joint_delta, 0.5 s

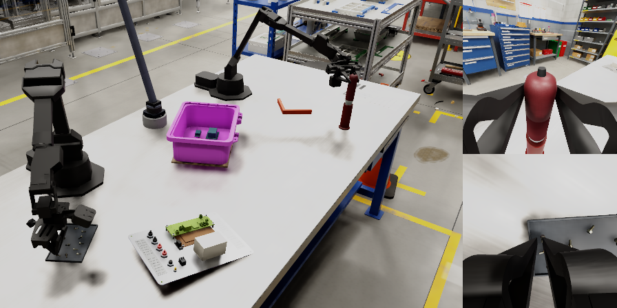R joints -44 14 112 0 54 -76, 326 -729 27, 0 0 -100, -53 85 0, 7. L joints -14 26 85 87 53 75, 657 456 210, 73 -64 -26, -66 -76 1, 35. Camera 1162 -1195 852, -47 72 -52, 83 56 3

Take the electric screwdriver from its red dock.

L500483463458506573490
